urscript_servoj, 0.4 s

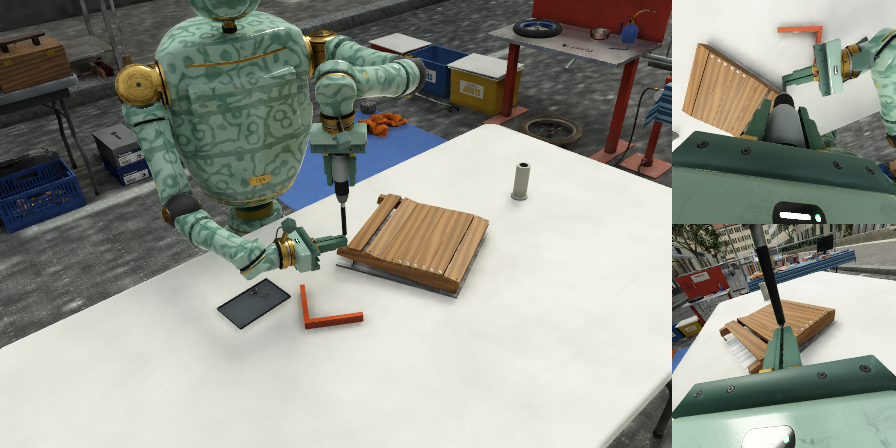R joints 38 -1 -22 68 114 -83 123, 520 81 141, -1 99 -12, 100 1 0, 2. L joints 100 21 -75 85 139 -133 83, 522 90 302, 0 0 -100, -50 -87 0, 36. Torso joints 304. Base. Camera 1468 -292 893, -77 30 -57, 40 92 -6
servoj([0.6585, -0.0182, -0.3917, 1.1951, 1.9908, -1.4461, 2.1418]) # right
rq_move(251) # right
servoj([1.7402, 0.3692, -1.3177, 1.4853, 2.4192, -2.3138, 1.4477]) # left
rq_move(171) # left
set_torso([0.304])
set_base([0.000, 0.000, 0.0000])

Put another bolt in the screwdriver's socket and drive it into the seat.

servoj([0.6583, -0.0184, -0.3918, 1.1935, 1.9912, -1.4463, 2.1399]) # right
rq_move(255) # right
servoj([1.7101, 0.3691, -1.2953, 1.4958, 2.4037, -2.3298, 1.4614]) # left
rq_move(194) # left
